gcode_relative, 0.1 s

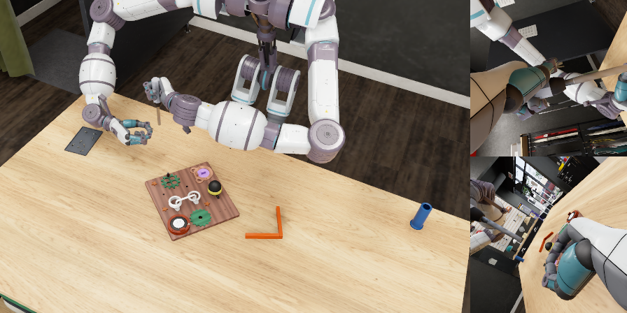R 463 -247 886, -56 83 -5, 83 55 -7, 0, tips 24 49 132, 28 64 135, 9 55 84. L 504 -263 1099, 23 -93 -29, 95 28 -15, 0, tips 82 -119 97, 31 -41 81, 7 -45 72. Base. Camera 1550 543 2149, -64 -26 -72, -43 90 5

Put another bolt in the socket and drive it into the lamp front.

T1 G91 G1 X5.1 Y8.2 Z-0.4 A1.4 B1.1 C-0.9 S0.0
T2 G91 G1 X1.3 Y-8.5 Z9.7 A0.2 B-0.4 C1.1 S0.0
